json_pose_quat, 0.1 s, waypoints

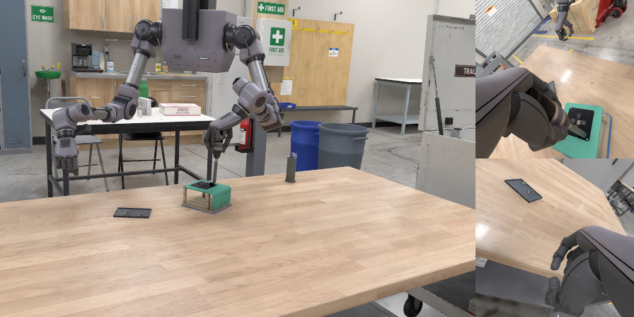R 543 -262 63, -7 7 -100, 84 55 -2, 2, tips 15 34 109, 22 59 110, 5 43 74, -11 40 66, -27 38 59. L 451 258 205, 2 -6 -100, -47 88 -6, 25, tips 15 -28 124, 22 -68 125, 5 -68 125, -12 -43 56, -28 -40 51. Base. Camera 2007 773 560, -94 -27 -23, -28 96 6
{"right": {"position": [0.543, -0.262, 0.063], "rotation": [0.047, -0.477, -0.878, -0.013], "gripper": 0.002, "thumb": [0.015, 0.034, 0.109], "index": [0.022, 0.059, 0.110], "middle": [0.005, 0.043, 0.074], "ring": [-0.011, 0.040, 0.066], "little": [-0.027, 0.038, 0.059]}, "left": {"position": [0.451, 0.258, 0.205], "rotation": [0.003, -0.244, 0.969, -0.030], "gripper": 0.025, "thumb": [0.015, -0.028, 0.124], "index": [0.022, -0.068, 0.125], "middle": [0.005, -0.068, 0.125], "ring": [-0.012, -0.043, 0.056], "little": [-0.028, -0.040, 0.051]}, "base": [0.000, 0.000, 0.000]}

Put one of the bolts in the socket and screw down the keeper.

{"right": {"rotation": [0.049, -0.482, -0.875, -0.018]}, "left": {"position": [0.452, 0.253, 0.207], "rotation": [0.002, -0.244, 0.970, -0.011], "gripper": 0.010, "thumb": [0.019, -0.058, 0.112], "index": [0.021, -0.053, 0.121], "middle": [0.005, -0.055, 0.120], "ring": [-0.012, -0.042, 0.056], "little": [-0.027, -0.039, 0.051]}, "base": [0.000, 0.001, 0.001]}
